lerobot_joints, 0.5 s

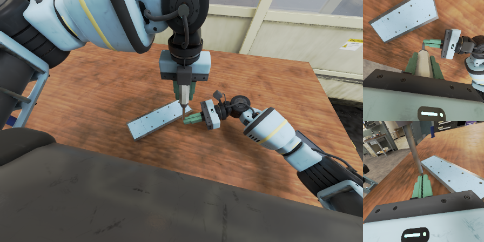R joints 78 23 -65 83 -54 61 -81, 454 54 835, -36 90 -24, 93 37 0, 2. L joints 127 24 -82 106 -81 99 93, 449 65 984, 0 0 -100, 17 -99 0, 30. Torso joints 367. Base. Camera 195 15 1253, 51 12 -85, 22 -97 0
{"right_j1.pos": 78.4, "right_j2.pos": 23.2, "right_j3.pos": -64.5, "right_j4.pos": 83.4, "right_j5.pos": -54.1, "right_j6.pos": 61.5, "right_j7.pos": -81.1, "right_grip.pos": 1, "left_j1.pos": 127.1, "left_j2.pos": 24.5, "left_j3.pos": -82.0, "left_j4.pos": 106.4, "left_j5.pos": -80.6, "left_j6.pos": 98.5, "left_j7.pos": 92.9, "left_grip.pos": 27, "t1.pos": 367.0, "forward.pos": 0.0, "left.pos": 0.0, "turn_left.pos": 0.0}

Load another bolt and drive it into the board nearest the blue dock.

{"right_j1.pos": 78.7, "right_j2.pos": 23.5, "right_j3.pos": -64.5, "right_j4.pos": 84.6, "right_j5.pos": -54.2, "right_j6.pos": 61.1, "right_j7.pos": -80.2, "right_grip.pos": 0, "left_j1.pos": 127.1, "left_j2.pos": 24.4, "left_j3.pos": -81.9, "left_j4.pos": 106.4, "left_j5.pos": -80.5, "left_j6.pos": 98.6, "left_j7.pos": 93.0, "left_grip.pos": 13, "t1.pos": 367.1, "forward.pos": 0.1, "left.pos": 0.1, "turn_left.pos": 0.0}
